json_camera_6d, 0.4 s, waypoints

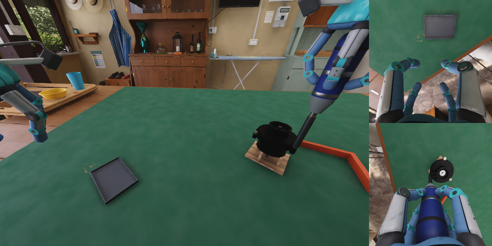R 260 -74 231, 2 85 53, 76 -35 55, 27, tips 0 -20 122, 21 0 122, 0 20 123, -21 0 122. L -275 21 215, 0 85 53, 100 0 0, 60, tips 0 36 123, 36 0 123, 0 -37 123, -37 0 123. Base. Head 0 32. Camera 300, 0 -85 -52
{"right": {"position": [0.260, -0.074, 0.231], "rotation": [-0.651, -0.393, 0.650, 0.759, -0.354, 0.546], "gripper": 0.027, "thumb": [0.000, -0.020, 0.122], "index": [0.021, 0.000, 0.122], "middle": [0.000, 0.020, 0.123], "ring": [-0.021, 0.000, 0.122]}, "left": {"position": [-0.275, 0.021, 0.215], "rotation": [0.003, -0.528, 0.849, 1.000, 0.002, -0.002], "gripper": 0.060, "thumb": [0.000, 0.036, 0.123], "index": [0.036, 0.000, 0.123], "middle": [0.000, -0.037, 0.123], "ring": [-0.037, 0.000, 0.123]}, "base": [0.000, 0.000, 0.000], "head": [0.003, 0.552]}

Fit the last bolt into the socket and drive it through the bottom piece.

{"right": {"position": [0.260, -0.069, 0.233], "rotation": [-0.650, -0.390, 0.652, 0.759, -0.350, 0.549], "gripper": 0.012, "thumb": [-0.001, 0.008, 0.103], "index": [-0.018, 0.004, 0.091], "middle": [-0.003, -0.023, 0.086], "ring": [0.020, 0.004, 0.087]}, "left": {"position": [-0.275, 0.020, 0.215], "rotation": [0.003, -0.528, 0.849, 1.000, 0.002, -0.002], "gripper": 0.059, "thumb": [0.000, 0.036, 0.123], "index": [0.037, 0.000, 0.123], "middle": [0.000, -0.037, 0.123], "ring": [-0.037, 0.000, 0.123]}, "base": [0.000, 0.000, 0.000], "head": [0.002, 0.552]}
